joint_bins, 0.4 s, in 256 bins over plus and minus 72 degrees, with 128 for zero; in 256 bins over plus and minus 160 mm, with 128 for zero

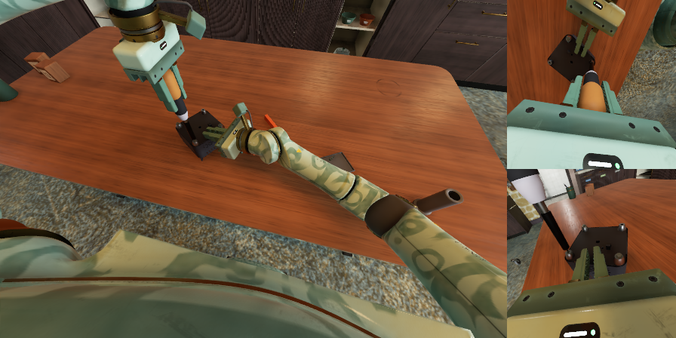R joints 59 4 -72 87 -132 29 -18, 483 228 94, 22 94 -27, 97 -22 1, 10. L joints 118 58 -88 118 147 -123 14, 446 258 235, 0 0 -100, -100 0 0, 34. Torso joints 225. Base. Head 14 60. Camera 180 16 481, 48 12 -87, 24 -97 0

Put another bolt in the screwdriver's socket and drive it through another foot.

128 128 128 128 128 128 128 23 129 129 128 130 128 128 129 1 128 128 128 128 128 128
